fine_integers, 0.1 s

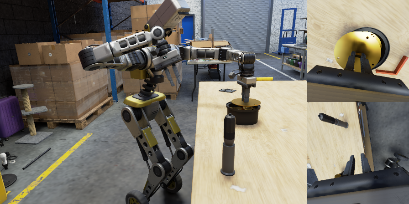R 409 -299 275, 43 0 -91, -78 -50 -37, 19. L 543 100 123, 0 0 -100, -72 70 0, 17. Base. Camera 970 -1031 467, -66 70 -28, 74 67 -6
40863,-29930,27502,-24868,14277,-5515,1885,54304,10000,12348,-12234,28888,46,1737,0,0,0

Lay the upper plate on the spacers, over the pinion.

40834,-29930,27519,-24868,14281,-5524,1885,52750,11432,11214,-12186,28975,57,0,1,-2,-3
